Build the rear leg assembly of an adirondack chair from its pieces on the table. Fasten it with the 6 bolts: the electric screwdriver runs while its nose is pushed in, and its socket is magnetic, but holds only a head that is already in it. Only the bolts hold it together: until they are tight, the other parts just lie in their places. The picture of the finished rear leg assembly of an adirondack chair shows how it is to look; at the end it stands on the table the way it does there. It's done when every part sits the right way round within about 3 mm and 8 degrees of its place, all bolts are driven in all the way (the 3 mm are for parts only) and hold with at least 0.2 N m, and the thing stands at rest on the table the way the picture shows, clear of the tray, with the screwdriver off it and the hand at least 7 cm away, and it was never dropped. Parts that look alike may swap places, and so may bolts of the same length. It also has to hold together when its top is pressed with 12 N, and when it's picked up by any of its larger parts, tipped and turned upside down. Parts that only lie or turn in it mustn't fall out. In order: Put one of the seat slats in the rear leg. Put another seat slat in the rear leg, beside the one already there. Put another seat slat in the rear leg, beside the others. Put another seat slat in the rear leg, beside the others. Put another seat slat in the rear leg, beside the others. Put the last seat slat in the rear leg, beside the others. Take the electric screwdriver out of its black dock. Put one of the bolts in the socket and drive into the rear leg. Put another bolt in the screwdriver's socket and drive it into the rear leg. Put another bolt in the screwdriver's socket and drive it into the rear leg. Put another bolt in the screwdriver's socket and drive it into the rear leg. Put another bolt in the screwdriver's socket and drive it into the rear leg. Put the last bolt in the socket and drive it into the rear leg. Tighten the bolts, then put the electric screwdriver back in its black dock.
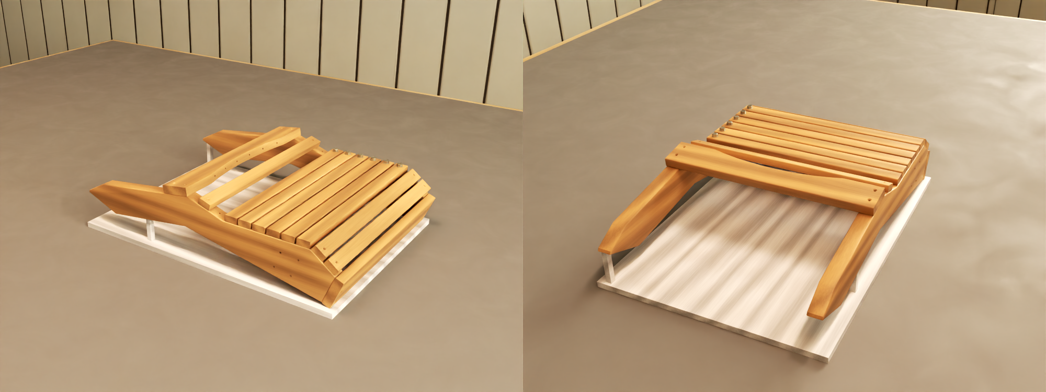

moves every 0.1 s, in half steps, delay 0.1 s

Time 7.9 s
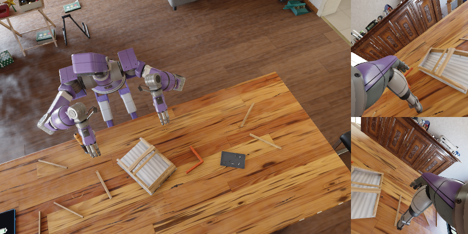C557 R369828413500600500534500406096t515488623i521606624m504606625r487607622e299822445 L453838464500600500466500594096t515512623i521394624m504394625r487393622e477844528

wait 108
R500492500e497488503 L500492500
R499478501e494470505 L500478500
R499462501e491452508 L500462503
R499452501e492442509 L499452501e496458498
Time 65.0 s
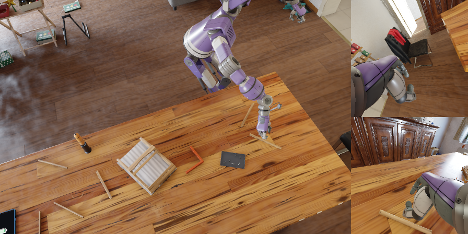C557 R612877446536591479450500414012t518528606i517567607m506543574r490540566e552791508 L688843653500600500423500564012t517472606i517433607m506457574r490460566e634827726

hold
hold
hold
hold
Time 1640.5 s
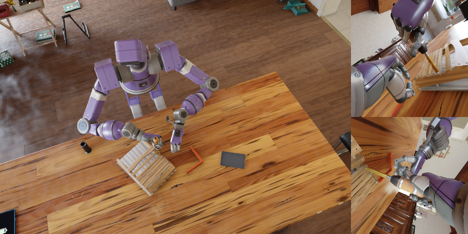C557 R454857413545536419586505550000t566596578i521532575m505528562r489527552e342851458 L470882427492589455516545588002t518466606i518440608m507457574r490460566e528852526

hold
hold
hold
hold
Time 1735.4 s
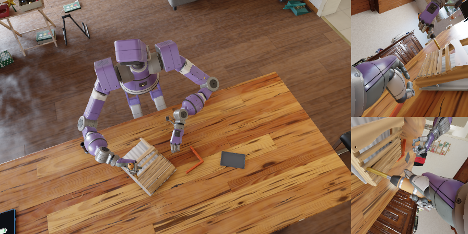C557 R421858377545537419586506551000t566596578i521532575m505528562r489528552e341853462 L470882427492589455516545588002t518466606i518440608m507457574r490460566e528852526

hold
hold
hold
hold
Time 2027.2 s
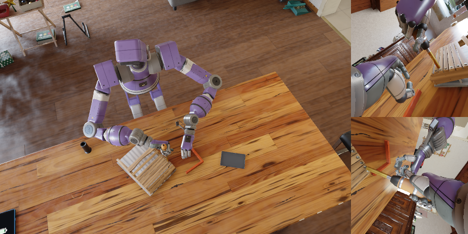C557 R466854402546536419586505551000t566596578i521532575m505528562r489527552e354847448 L485881417492589455516545588002t518466606i518440607m507457574r490460566e533846524

R500484500
R500492500
hold
hold
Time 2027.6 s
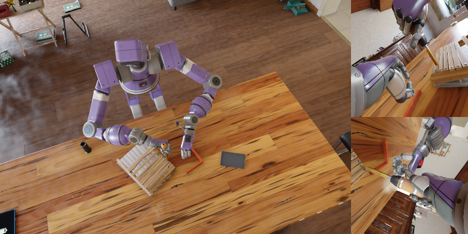C557 R466852402546536419586505551000t566596578i521532575m505528562r489527552e354846448 L486881417492589455516545588002t518466606i518440607m507457574r490460566e533846524

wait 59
R501500499
R512508492
R519516486
R518518487
R507514493
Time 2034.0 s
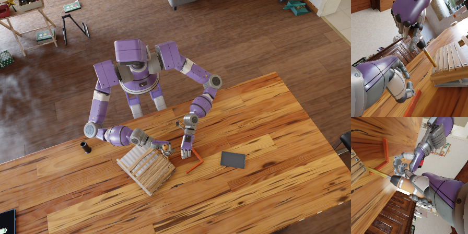C557 R468854400546536419586505551000t566596578i521532575m505528562r489527552e357846447 L486881417492589455516545588002t518466606i518440607m507457574r490460566e533846524

R501508499
hold
hold
hold
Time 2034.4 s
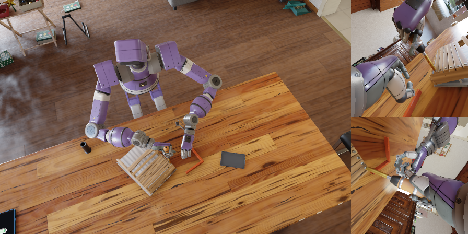C557 R469856399546536419586505551000t566596578i521532575m505528562r489527552e358847447 L486881417492589455516545588002t518466606i518440607m507457574r490460566e533846524

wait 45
R499500501
R499504501
R499506501
R500506500
hold
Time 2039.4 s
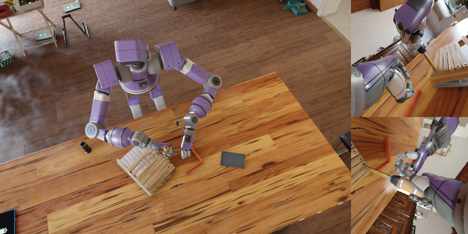C557 R469857400546536419586505551000t566596578i521532575m505528562r489527552e357847448 L486881417492589455516545588002t518466606i518440607m507457574r490460566e533846524

R500504500
hold
R500502500
hold
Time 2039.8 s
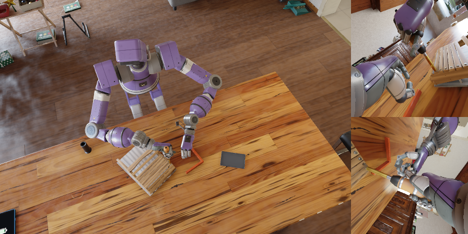C557 R469857400546536419586505551000t566596578i521532575m505528562r489527552e357847448 L486881417492589455516545588002t518466606i518440607m507457574r490460566e533846524

hold
R500500500
hold
R500500503
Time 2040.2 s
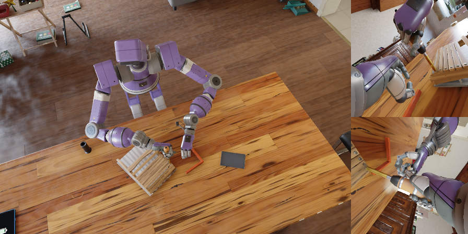C557 R469857399546536419586505551000t566596578i521532575m505528562r489527552e358847447 L486882417492589455516545588002t518466606i518440607m507457574r490460566e533846524

hold
R497498500
hold
R500500497
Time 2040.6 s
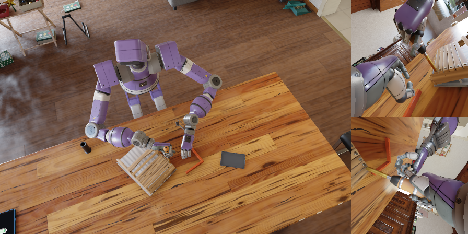C557 R468857400546536419586505551000t566596578i521532575m505528562r489527552e357847448 L486881417492589455516545588002t518466606i518440607m507457574r490460566e533846524

hold
hold
R501500501
hold
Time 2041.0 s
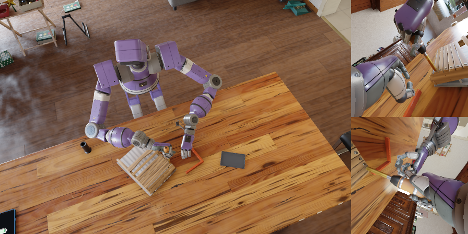C557 R469857399546536419586505551000t566596578i521532575m505528562r489527552e357847447 L486881417492589455516545588002t518466606i518440607m507457574r490460566e533846524

hold
Re494482490
hold
hold
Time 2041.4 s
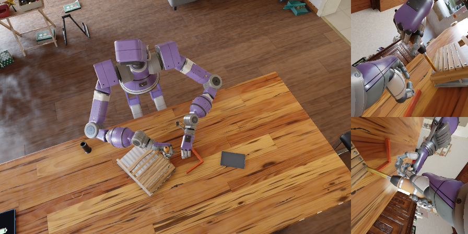C557 R469857400546536419586505551000t566596578i521532575m505528562r489527552e357846447 L486881417492589455516545588002t518466606i518440607m507457574r490460566e533846524

hold
hold
hold
hold
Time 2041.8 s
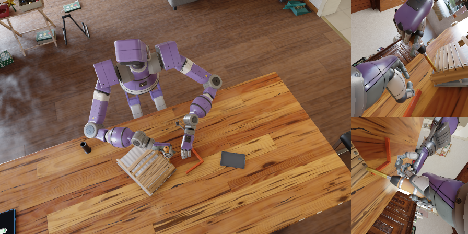C557 R469857400546536419586505551000t566596578i521532575m505528562r489527552e357845446 L486881417492589455516545588002t518466606i518440607m507457574r490460566e533846524

hold
hold
hold
hold
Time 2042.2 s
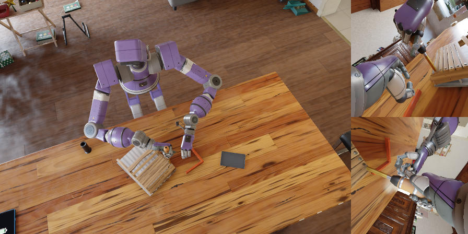C557 R469857400546536419586505551000t566596578i521532575m505528562r489527552e357845446 L486881417492589455516545588002t518466606i518440607m507457574r490460566e533846524

hold
hold
hold
hold
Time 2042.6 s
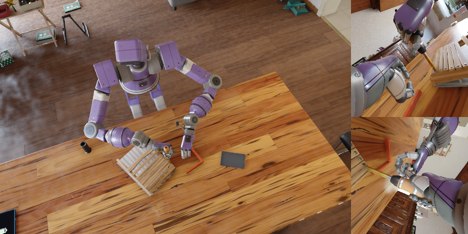C557 R469857400546536419586505551000t566596578i521532575m505528562r489527552e357845446 L486881417492589455516545588002t518466606i518440607m507457574r490460566e533846524

hold
hold
hold
hold
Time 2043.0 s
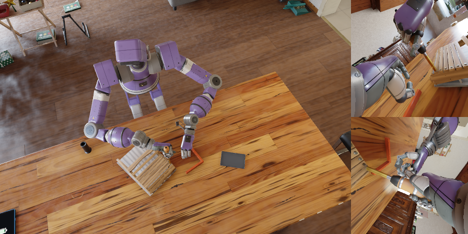C557 R469857400546536419586505551000t566596578i521532575m505528562r489527552e357845446 L486881417492589455516545588002t518466606i518440607m507457574r490460566e533846524

hold
hold
hold
hold
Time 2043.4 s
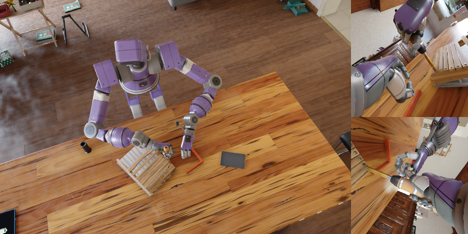C557 R469857400546536419586505551000t566596578i521532575m505528562r489527552e357845446 L486881417492589455516545588002t518466606i518440607m507457574r490460566e533846524

hold
hold
hold
hold
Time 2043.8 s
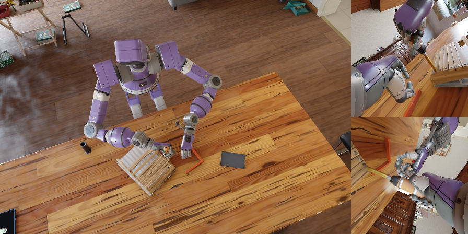C557 R469857400546536419586505551000t566596578i521532575m505528562r489527552e357845446 L486881417492589455516545588002t518466606i518440607m507457574r490460566e533846524

hold
hold
hold
hold
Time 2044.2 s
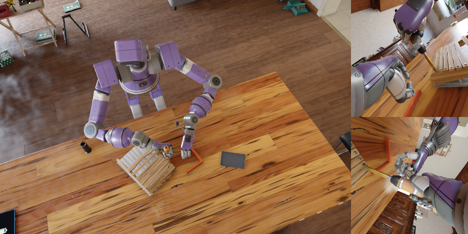C557 R469857400546536419586505551000t566596578i521532575m505528562r489527552e357845446 L486881417492589455516545588002t518466606i518440607m507457574r490460566e533846524

hold
hold
hold
hold
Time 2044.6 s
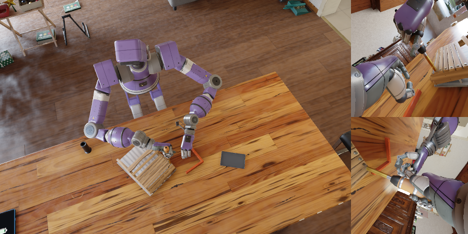C557 R469857400546536419586505551000t566596578i521532575m505528562r489527552e357845446 L486881417492589455516545588002t518466606i518440607m507457574r490460566e533846524

hold
hold
hold
hold
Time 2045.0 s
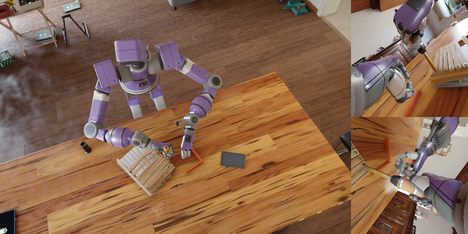C557 R469857400546536419586505551000t566596578i521532575m505528562r489527552e357845446 L486881417492589455516545588002t518466606i518440607m507457574r490460566e533846524

hold
hold
hold
hold
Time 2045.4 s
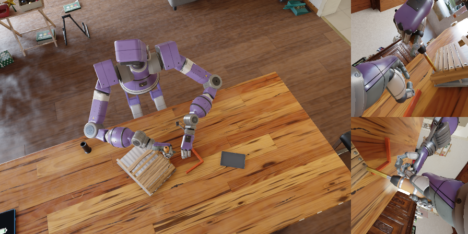C557 R469857400546536419586505551000t566596578i521532575m505528562r489527552e357845446 L486881417492589455516545588002t518466606i518440607m507457574r490460566e533846524

hold
hold
hold
hold
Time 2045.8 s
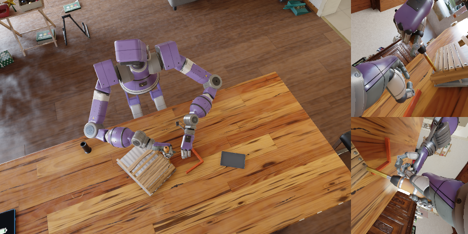C557 R469857400546536419586505551000t566596578i521532575m505528562r489527552e357845446 L486881417492589455516545588002t518466606i518440607m507457574r490460566e533846524

hold
hold
hold
hold
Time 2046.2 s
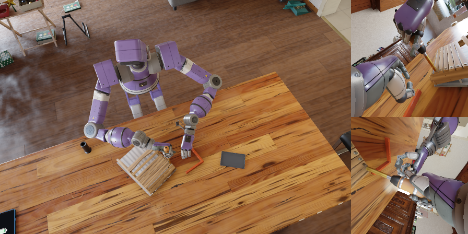C557 R469857400546536419586505551000t566596578i521532575m505528562r489527552e357845446 L486881417492589455516545588002t518466606i518440607m507457574r490460566e533846524

hold
hold
hold
hold
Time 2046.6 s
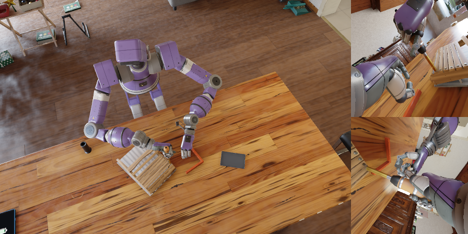C557 R469857400546536419586505551000t566596578i521532575m505528562r489527552e357845446 L486881417492589455516545588002t518466606i518440607m507457574r490460566e533846524

hold
hold
hold
hold
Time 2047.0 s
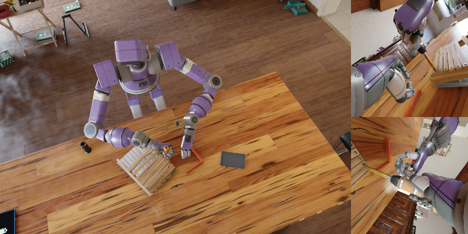C557 R469857400546536419586505551000t566596578i521532575m505528562r489527552e357845446 L486881417492589455516545588002t518466606i518440607m507457574r490460566e533846524

hold
hold
hold
hold
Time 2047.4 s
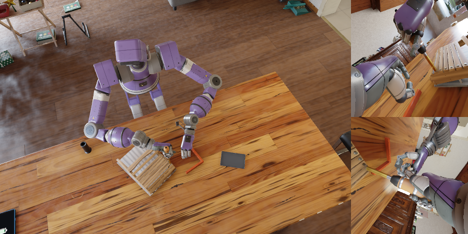C557 R469857400546536419586505551000t566596578i521532575m505528562r489527552e357845446 L486881417492589455516545588002t518466606i518440607m507457574r490460566e533846524

hold
hold
hold
hold
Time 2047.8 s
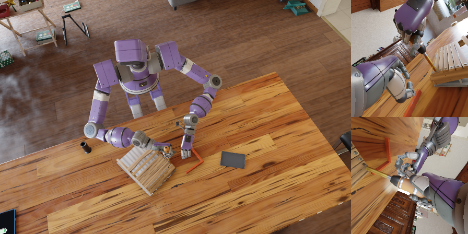C557 R469857400546536419586505551000t566596578i521532575m505528562r489527552e357845446 L486881417492589455516545588002t518466606i518440607m507457574r490460566e533846524

hold
hold
hold
hold
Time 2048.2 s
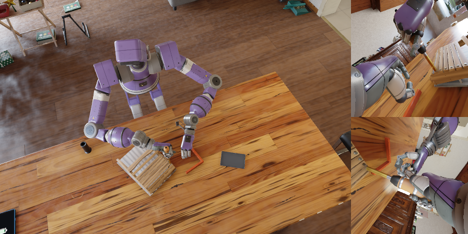C557 R469857400546536419586505551000t566596578i521532575m505528562r489527552e357845446 L486881417492589455516545588002t518466606i518440607m507457574r490460566e533846524

hold
hold
hold
hold
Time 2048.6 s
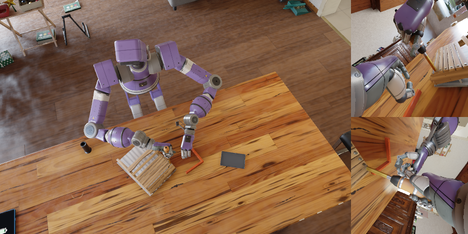C557 R469857400546536419586505551000t566596578i521532575m505528562r489527552e357845446 L486881417492589455516545588002t518466606i518440607m507457574r490460566e533846524

hold
hold
hold
R499500499
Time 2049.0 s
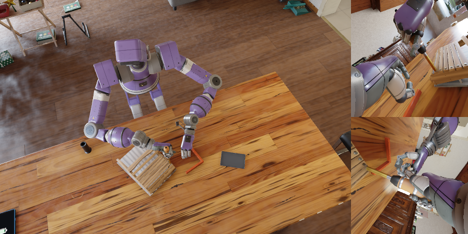C557 R469857400546536419586505551000t566596578i521532575m505528562r489527552e357845446 L486881417492589455516545588002t518466606i518440607m507457574r490460566e533846524

R500498497
hold
R500500500
hold
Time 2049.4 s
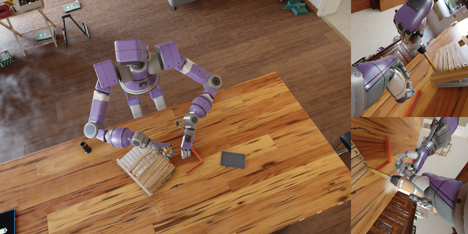C557 R469857399546536419586505551000t566596578i521532575m505528562r489527552e357845446 L486882417492589455516545588002t518466606i518440607m507457574r490460566e533846524

hold
R500500500
R500502500
hold
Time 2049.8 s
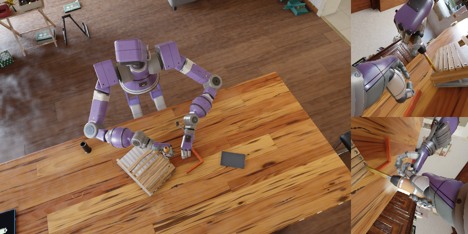C557 R469857399546536419586505551000t566596578i521532575m505528562r489527552e357845446 L486881417492589455516545588002t518466606i518440607m507457574r490460566e533846524

hold
hold
hold
hold
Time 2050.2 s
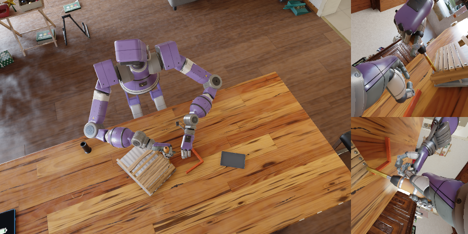C557 R469857399546536419586505551000t566596578i521532575m505528562r489527552e357845446 L486881417492589455516545588002t518466606i518440607m507457574r490460566e533846524

hold
R499500499
R500500500
hold
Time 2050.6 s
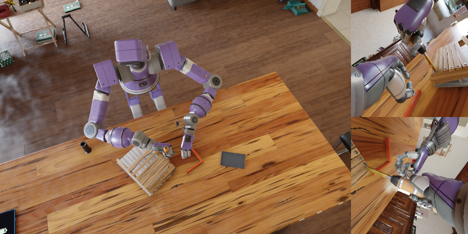C557 R469857399546536419586505551000t566596578i521532575m505528562r489527552e357845446 L486881417492589455516545588002t518466606i518440607m507457574r490460566e533846524

hold
hold
hold
hold
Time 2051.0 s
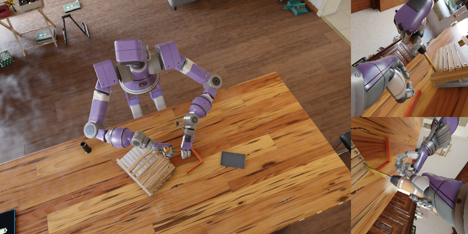C557 R469857399546536419586505551000t566596578i521532575m505528562r489527552e357845446 L485881417492589455516545588002t518466606i518440607m507457574r490460566e533846524

Re496486493
hold
hold
hold
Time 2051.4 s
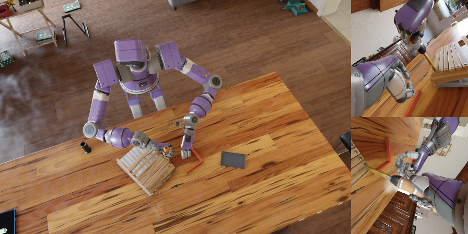C557 R469857399546536419586505551000t566596578i521532575m505528562r489527552e356843445 L486881417492589455516545588002t518466606i518440607m507457574r490460566e533845524

hold
hold
hold
hold
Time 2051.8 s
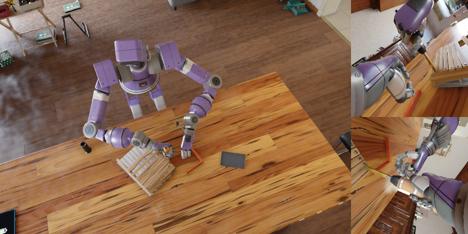C557 R469857399546536419586505551000t566596578i521532575m505528562r489527552e356843445 L486881417492589455516545588002t518466606i518440607m507457574r490460566e533845524

hold
hold
hold
hold
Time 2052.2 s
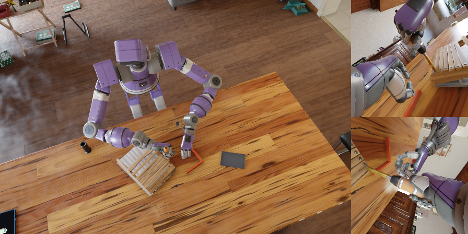C557 R469857399546536419586505551000t566596578i521532575m505528562r489527552e356843445 L486881417492589455516545588002t518466606i518440607m507457574r490460566e533845524

hold
hold
hold
hold
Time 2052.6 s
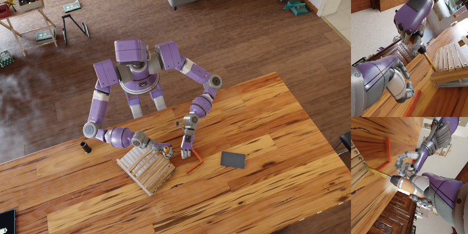C557 R469857399546536419586505551000t566596578i521532575m505528562r489527552e356843445 L486881417492589455516545588002t518466606i518440607m507457574r490460566e533845524

hold
hold
hold
hold
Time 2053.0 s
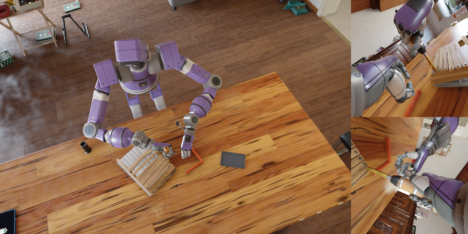C557 R469857399546536419586505551000t566596578i521532575m505528562r489527552e356843445 L486881417492589455516545588002t518466606i518440607m507457574r490460566e533845524

hold
hold
hold
hold
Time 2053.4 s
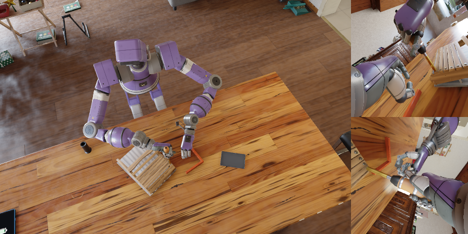C557 R469857399546536419586505551000t566596578i521532575m505528562r489527552e356843445 L486881417492589455516545588002t518466606i518440607m507457574r490460566e533845524

hold
hold
hold
hold
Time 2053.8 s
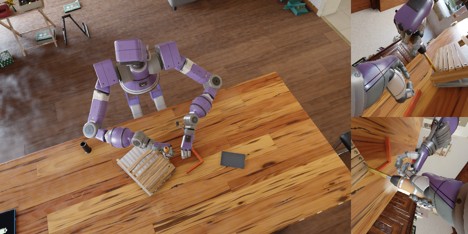C557 R469857399546536419586505551000t566596578i521532575m505528562r489527552e356843445 L486881417492589455516545588002t518466606i518440607m507457574r490460566e533845524

hold
hold
hold
hold
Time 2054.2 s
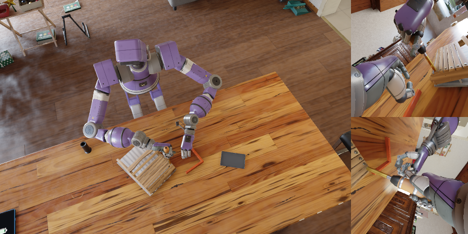C557 R469857399546536419586505551000t566596578i521532575m505528562r489527552e356843445 L486881417492589455516545588002t518466606i518440607m507457574r490460566e533845524

hold
hold
hold
hold
